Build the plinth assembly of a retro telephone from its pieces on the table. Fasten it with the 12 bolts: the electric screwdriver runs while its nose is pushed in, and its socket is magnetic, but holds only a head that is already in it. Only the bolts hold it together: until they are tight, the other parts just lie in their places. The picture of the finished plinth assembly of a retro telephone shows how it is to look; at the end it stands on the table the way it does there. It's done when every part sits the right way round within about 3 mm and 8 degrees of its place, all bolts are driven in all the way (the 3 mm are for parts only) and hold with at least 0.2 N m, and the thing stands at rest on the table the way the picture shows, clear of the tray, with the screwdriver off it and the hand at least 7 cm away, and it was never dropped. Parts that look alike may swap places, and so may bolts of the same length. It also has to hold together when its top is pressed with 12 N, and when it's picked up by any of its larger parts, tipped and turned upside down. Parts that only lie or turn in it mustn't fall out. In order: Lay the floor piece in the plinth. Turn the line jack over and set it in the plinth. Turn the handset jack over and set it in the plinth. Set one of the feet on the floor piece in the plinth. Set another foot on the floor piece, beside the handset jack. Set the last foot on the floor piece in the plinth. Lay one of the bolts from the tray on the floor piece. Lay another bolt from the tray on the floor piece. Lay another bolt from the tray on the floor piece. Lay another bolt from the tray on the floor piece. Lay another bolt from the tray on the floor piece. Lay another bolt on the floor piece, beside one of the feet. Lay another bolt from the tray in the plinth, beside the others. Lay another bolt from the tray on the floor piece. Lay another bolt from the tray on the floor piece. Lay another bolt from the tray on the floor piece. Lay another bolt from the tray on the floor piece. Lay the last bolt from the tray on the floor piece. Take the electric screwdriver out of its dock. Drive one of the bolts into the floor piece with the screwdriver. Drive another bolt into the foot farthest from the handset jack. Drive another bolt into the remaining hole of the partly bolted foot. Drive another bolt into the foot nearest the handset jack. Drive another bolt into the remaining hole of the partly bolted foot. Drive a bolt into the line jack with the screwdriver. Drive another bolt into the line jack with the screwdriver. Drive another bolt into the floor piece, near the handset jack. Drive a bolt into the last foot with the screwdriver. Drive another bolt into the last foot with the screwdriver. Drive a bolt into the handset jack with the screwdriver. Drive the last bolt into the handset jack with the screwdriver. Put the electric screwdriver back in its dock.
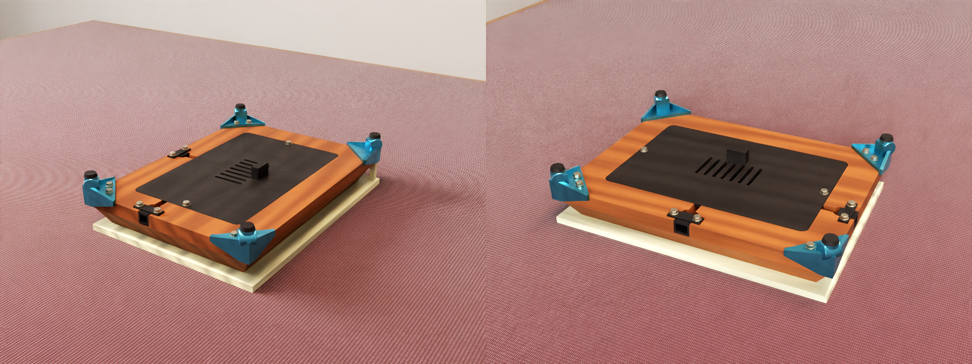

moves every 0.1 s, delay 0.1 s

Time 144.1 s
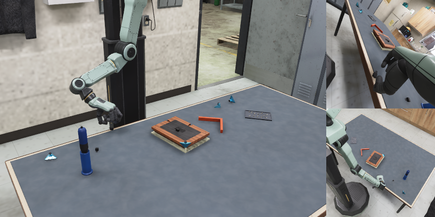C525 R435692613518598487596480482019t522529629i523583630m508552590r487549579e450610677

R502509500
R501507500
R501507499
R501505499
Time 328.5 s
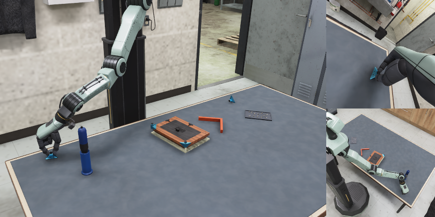C525 R376691548497600506403499476001t520542649i521570650m508554576r487552568e441618634

R501495500t501508498
Ri501492497
R500499500
hold
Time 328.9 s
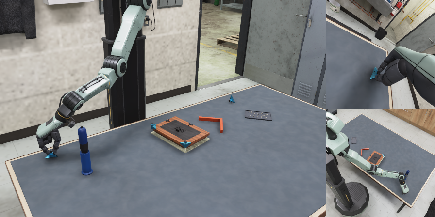C525 R377689548497600506403498476001t520542649i521570650m508554576r487552568e441618635

Rt501507498
hold
hold
hold
hold
hold
hold
hold
hold
hold
hold
Rt501508498
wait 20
Ri501493498
hold
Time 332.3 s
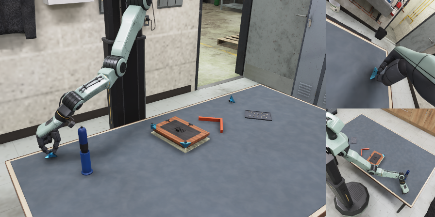C525 R376689548497600506403499476001t520542649i521570650m508554576r487552568e441618634

hold
Ri501492498
hold
hold
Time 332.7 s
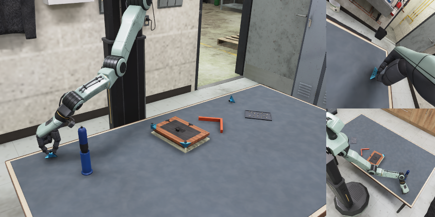C525 R376689548497600506403499476000t520543649i521570650m508554576r487552568e441618634

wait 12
R500498500
R500495501
R500493501
R500491500
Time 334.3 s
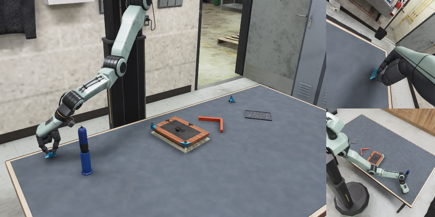C525 R376688548497600506403499476000t520543649i521570651m509554576r487552568e441618635

R500493500
R500497500
hold
hold
hold
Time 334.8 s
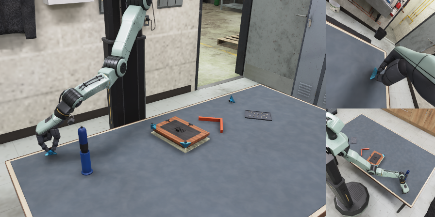C525 R376686548497600506403499476000t520543649i521570651m509554576r487552568e441619635

R500499500
R500496500
R500491500e500491499
R500485500e500483499
R500480500e500477499
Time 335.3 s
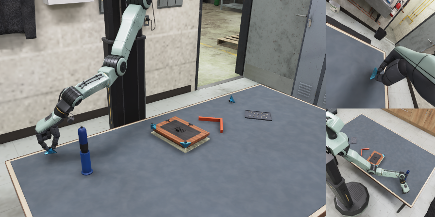C525 R376683548497600506403499476000t520543649i521570651m509554576r487552568e441618635

R501476501e500475500
R500472500e500471500
R500469500e500466499
R500466500e500461500
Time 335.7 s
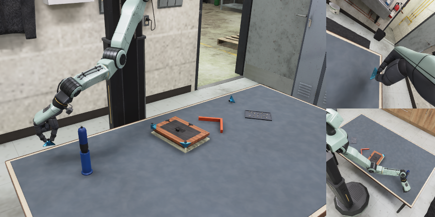C525 R376672548497600506403499476000t520543649i521570651m509554576r487552568e441608635

R501465501t500507498e500456501
R501465501e501452501
R501467502e501448502
R500468502t501507498e501445503
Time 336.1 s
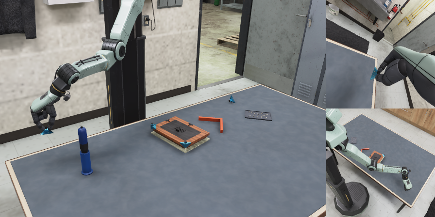C525 R376656547498600507403499477000t519543649i521570651m509554576r487552568e441597634

R501472502e501444503
R501476502e501446504
R501481502e502449504
R501487502e502455504
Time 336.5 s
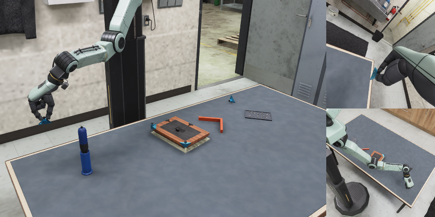C525 R376644547498600508403500477000t519543649i521570651m509554576r487552568e441587634

R501492502e502463504
Re501473504
Re501482503
hold
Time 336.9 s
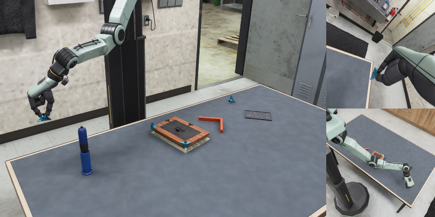C525 R376642548497600507403499477000t519543649i521570651m509554576r487552568e441577634

hold
hold
hold
R505499503
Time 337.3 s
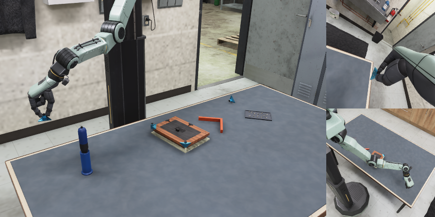C525 R376642548497600506403499476000t519543649i521570651m509554576r487552568e441575635

R515498510499501500500
R526499517498502500500
R536502523497502499500
R543505527497502499500t502507498
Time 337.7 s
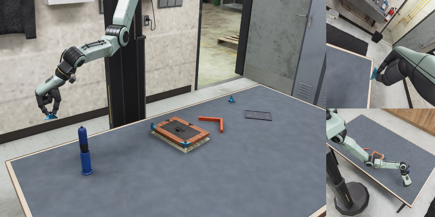C525 R384642553497600503402498478000t519543649i521570651m509554576r487552568e445581641

R545507529497503499500
R545508529497503499500
R544508529497503499500t501507498
R544508529497503499500
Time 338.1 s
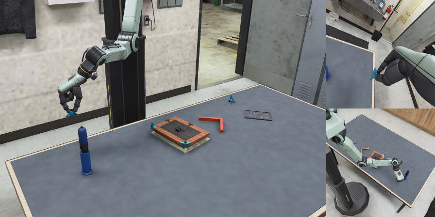C525 R404645565498600498402498482000t520542649i521570650m509554576r487552568e457593657

R545507528497503499500
R545507528497502499500
R544509528497502499500
R543511528497503499500
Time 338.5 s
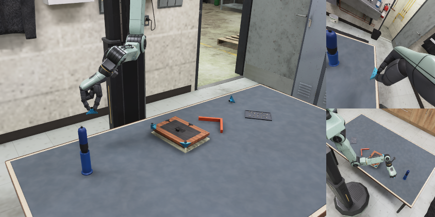C525 R423648577498600492401497486000t520542649i521570650m509554576r487552568e465599674

R544511527497503498500
R545511527497502498500
R544511528497502499500
R543510528497503499500
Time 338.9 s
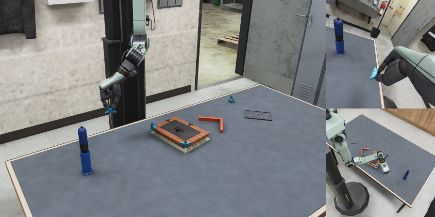C525 R442652589499599487401498490000t520542649i521570650m509554576r487552568e469601689

R543511528497503498500
R543511528497502498500
R544511529497502498500
R544511528497503498500
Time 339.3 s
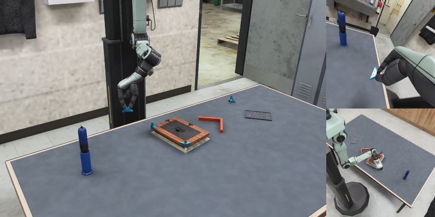C525 R461657601499598481400498494000t520542649i521570650m509554576r487552568e469602701

R544511527497503499500
R543512527497502499500
R543512528497502498500
R544511529498502498500
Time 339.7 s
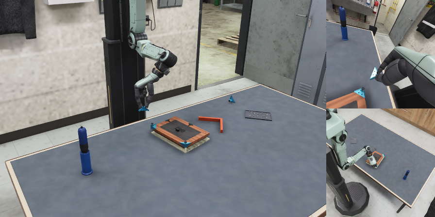C525 R480661613498597475400498499000t520542649i521570650m509554576r487552568e465601705

R544511529498502498500
R544512529497503498500
R544513529498503498500
R544514528498502498500
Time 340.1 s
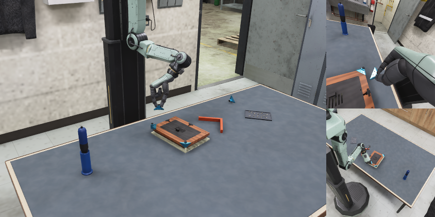C525 R499666626499595470400499503000t520542649i521570650m509554576r487552568e464602702

R543514527498502498500
R538513525498502498500
R530511519
R519508512500501499500
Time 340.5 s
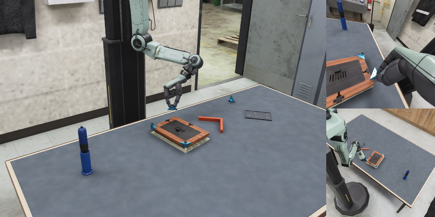C525 R517672637499594465400501506000t520542649i521570650m509554576r487552568e471602697

R508504505
hold
hold
R500500500
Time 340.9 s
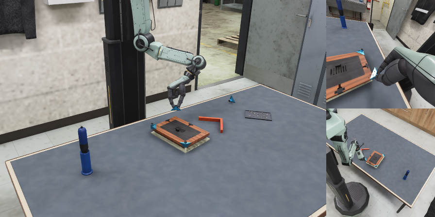C525 R520673639499594465400502507000t520542649i521570650m509554576r487552568e475602696

hold
hold
hold
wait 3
Ri501492497
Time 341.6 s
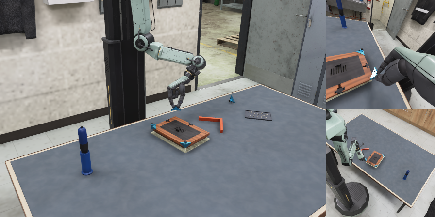C525 R520673639499594465400502507000t520542649i521570650m509554576r487552568e475602696

hold
hold
hold
hold
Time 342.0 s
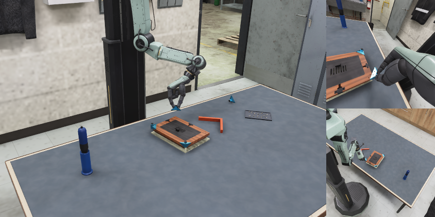C525 R520673639499594465400502507000t520542649i521570650m509554576r487552568e475602696

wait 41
R500501500
R500509497499501501500
R500517495498502502500
R501518495498501502500
R501515496498501501500
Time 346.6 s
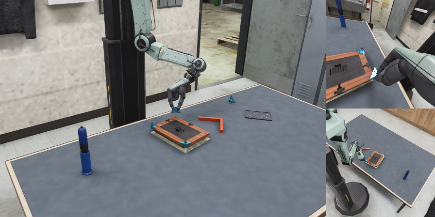C525 R520677638497593464400500508000t520542649i521570650m509554576r487552568e477601695

R500511498
R499508500
R500505500
R500502499
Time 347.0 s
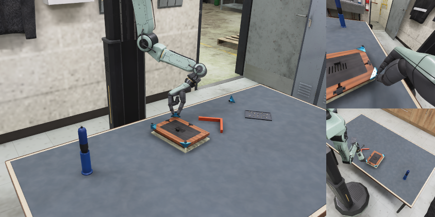C525 R520683636496592462400499509000t520542649i521570650m509554576r487552568e480601693

R500501499
R498501499
R497500498
R497499498
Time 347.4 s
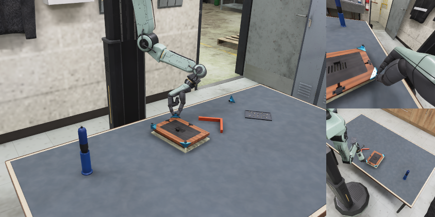C525 R520684636496593462400499509000t520542649i521570650m509554576r487552568e480601693

R500499498
R502500498i501493498
R502500497
R502500498
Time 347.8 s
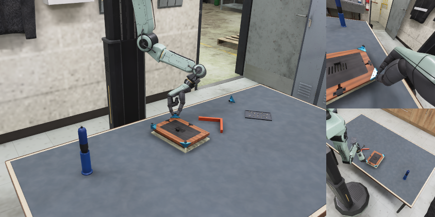C525 R520684635496593462400499509001t519542649i522569650m509554576r487552568e480601693

hold
R501500499
hold
hold
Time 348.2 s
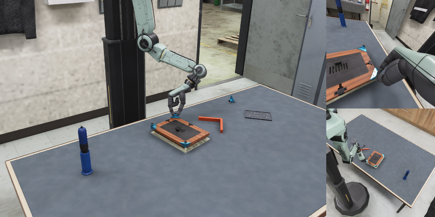C525 R520683635496593462400499509000t519543648i521570650m509554576r487552568e481601693

hold
Rt501504499i501495499
Rt500501500i500499500
Rt500499500i500501500
hold
Rt500499500
Rt500498500i500500499
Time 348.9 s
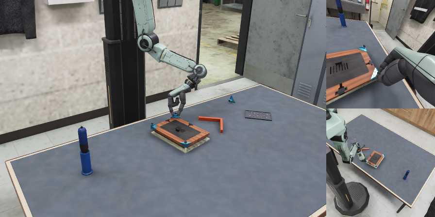C525 R520683635496593462400499509002t519542649i521572651m509554576r487552568e481601693

Rt500496500i499504499
Rt501493500i499508499m500500502r500498505
Ri499506500m500498508r500497508
Rm500498509r500497508
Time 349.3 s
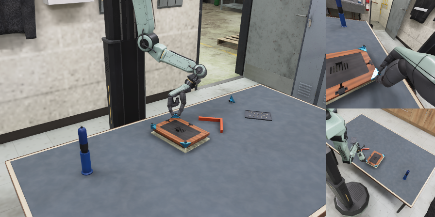C525 R520683635496593462400499509009t519537649i521576649m509554576r487551569e481601693

R500499500m499499509r500499506
R500495501
R500490503r500500502
R501487505m500501502
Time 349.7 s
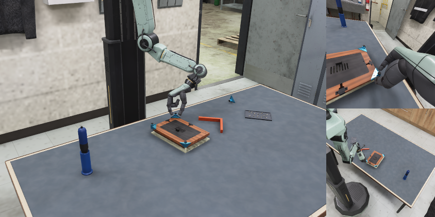C525 R520683635496593462400499509012t520534648i520579650m508552587r487549578e480601693

R501485507r500500501
R501486507
R500489506
hold
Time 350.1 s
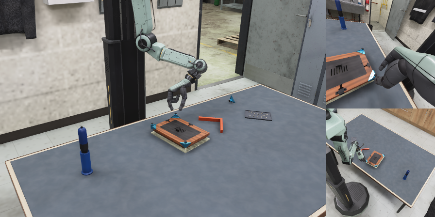C525 R521676638496593462400500509013t520534649i520579650m508552589r487549579e478601694

hold
hold
hold
hold
hold
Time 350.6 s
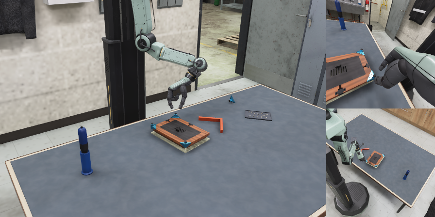C525 R520675638496593462400499509013t520534649i520579650m508552589r487549579e477601695

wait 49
R500499500
R500494500
R501490500500499500500
R501493499500496501500
R501498497500492502500
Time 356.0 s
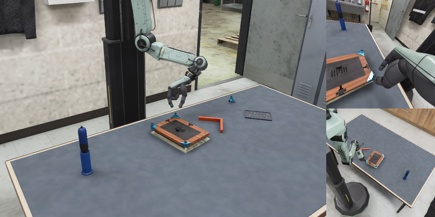C525 R521673638496593462400500508013t520534649i520579650m508552589r487549579e477601695

R502501495501488502500
R503502495502484503500
R504502494501483503500
R504501494501483503500
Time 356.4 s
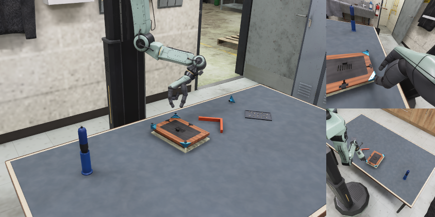C525 R522673637500593464401496491013t520534649i520579650m508552589r487549579e474602696

R504501494501482503500
R503501494501482503500
R503501494501483503500
R504501494501483503500
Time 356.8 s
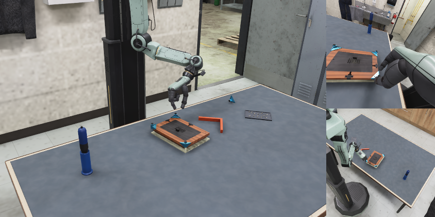C525 R524673634504594466407492464013t520534649i520579650m508552589r487549579e470602698

R504502495501482503500
R504501494501482503500
R504501494501483503500
R505501494501483503500
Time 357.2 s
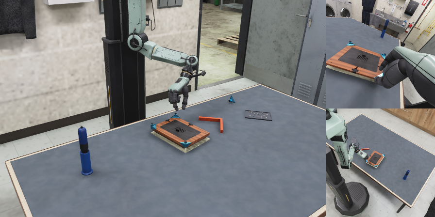C525 R526674632508595470421488440013t520534649i520579650m508552589r487549579e465602700

R505501494501483503500
R504501494501483502500
R504501494501483502500
R504501494501483503500
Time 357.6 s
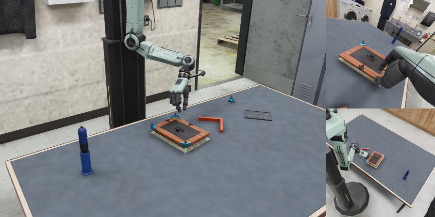C525 R529675629511596475439486422013t520534649i520579650m508552589r487549579e460601702

R504500495500486502500
R503501497500490501500
R501501499
R500500499500499500500
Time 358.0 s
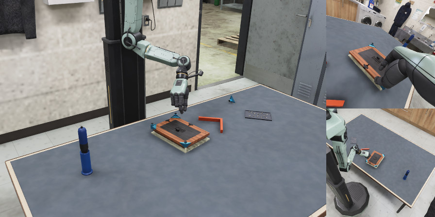C525 R531675627512597479458485410013t520534649i520579650m508552589r487549579e457601704

hold
hold
hold
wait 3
R500499500e498506501
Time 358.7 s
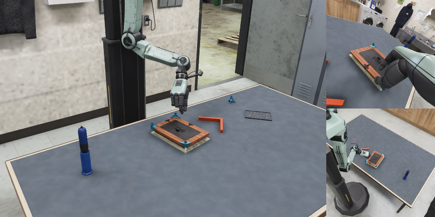C525 R531675627512597479459485410013t520534649i520579650m508552589r487549579e457601704

hold
Re498509501
Re498510501
Re497512501
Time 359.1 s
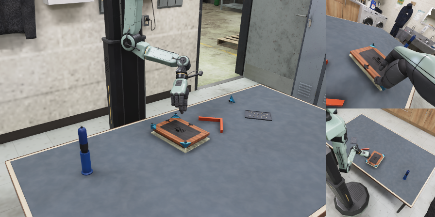C525 R531675627512597479459485410013t520534649i520579650m508552589r487549579e456603704

Re497513501
Re497514501
Re497515501
Re498516501
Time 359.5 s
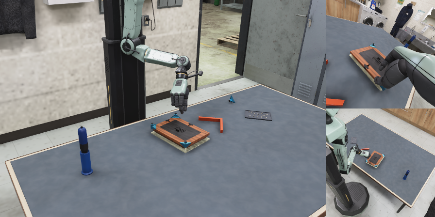C525 R531675627512597479459485410013t520534649i520579650m508552589r487549579e455609705

Re498518501
Re498519501
Re499520501
Re499520500
